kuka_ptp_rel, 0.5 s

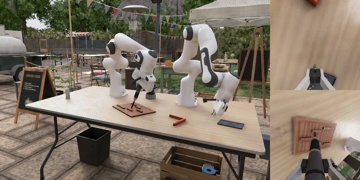R joints 30 45 30 74 -25 95 84, 491 111 206, -18 -43 -89, -34 -82 46, 30. L joints -23 21 -16 135 31 44 42, 430 626 71, -1 -34 -94, -96 -25 11, 2. Camera 1811 739 511, -87 -44 -21, -45 89 0

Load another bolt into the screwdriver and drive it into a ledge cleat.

R: PTP_REL {A1 -0.89, A2 -8.59, A3 2.63, A4 0.26, A5 4.08, A6 -0.93, A7 -0.53}
R: GRIP(0.0)
L: PTP_REL {A1 -0.54, A2 -3.50, A3 6.69, A4 4.27, A5 11.24, A6 12.80, A7 -6.66}
L: GRIP(0.2)
